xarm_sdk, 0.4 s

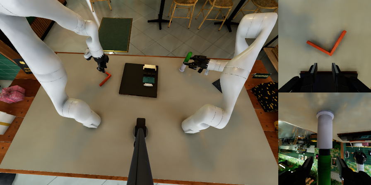R 545 -350 122, 48 81 -33, -86 50 -2, 60. L 420 290 143, 0 0 -100, 100 -6 0, 38. Camera -98 3 805, 45 2 -89, 5 -100 0
right.set_servo_cartesian([544.7, -350.2, 122.5, -176.6, 70.8, -116.9])
right.set_gripper_position(600)
left.set_servo_cartesian([420.0, 289.6, 142.7, -180.0, 0.1, 86.8])
left.set_gripper_position(381)

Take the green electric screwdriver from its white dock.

right.set_servo_cartesian([544.5, -350.4, 122.7, -176.6, 70.7, -116.9])
right.set_gripper_position(227)
left.set_servo_cartesian([420.0, 289.6, 142.7, -179.9, 0.2, 86.7])
